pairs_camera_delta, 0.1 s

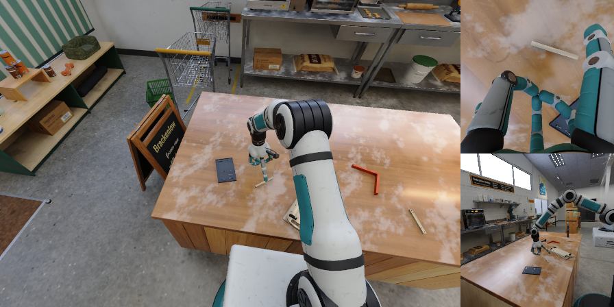R 150 49 1018, 15 68 72, -98 -1 21, 5, tips 0 -10 132, 103 -33 137, 7 8 132, -7 8 132, -103 -34 137. Base. Camera 900, 0 -62 -78

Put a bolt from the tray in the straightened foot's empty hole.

position x=+53 y=+6 z=-4 rotation rx=-1.6 ry=+8.5 rz=+0.9 grip=-2 thumb thumb_x=+0 thumb_y=+1 thumb_z=+0 index index_x=+0 index_y=+0 index_z=+0 middle middle_x=-2 middle_y=-1 middle_z=+0 ring ring_x=+1 ring_y=+0 ring_z=-1 little little_x=+0 little_y=+0 little_z=+0 | base forward=+0 left=+0 turn_left=+0.0
